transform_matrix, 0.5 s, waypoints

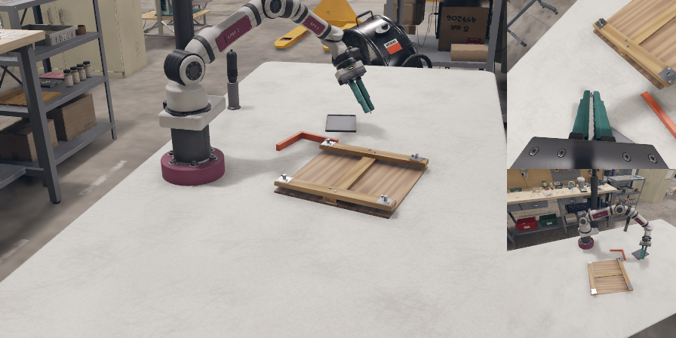R 414 365 853, 53 -32 -79, -77 -58 -28, 6. Camera 624 -1317 1419, -30 86 -41, 95 31 -4
matrix: 0.365 -0.766 0.530 0.414 -0.750 -0.579 -0.321 0.365 0.553 -0.280 -0.785 0.853; gripper: 0.006

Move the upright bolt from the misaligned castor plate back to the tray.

matrix: 0.551 -0.404 0.730 0.338 -0.324 -0.910 -0.259 0.439 0.769 -0.093 -0.632 0.822; gripper: 0.000
